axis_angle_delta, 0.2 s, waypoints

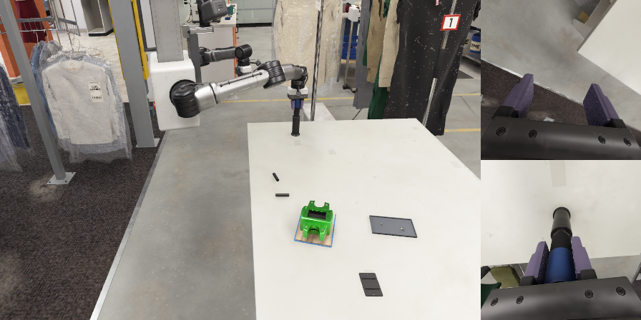R 614 59 161, -1 -5 -100, -99 14 0, 31. L 400 341 222, 0 0 -100, 17 -98 0, 74. Base. Camera -33 -1605 878, 17 85 -50, 98 -22 -3

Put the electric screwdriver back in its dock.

right position: 0.0 0.0 -0.2; rotation: -1.00 0.08 -0.03 0.2; gripper: 0.0
left position: 0.0 0.0 0.0
base: 0.0 0.0 0.0
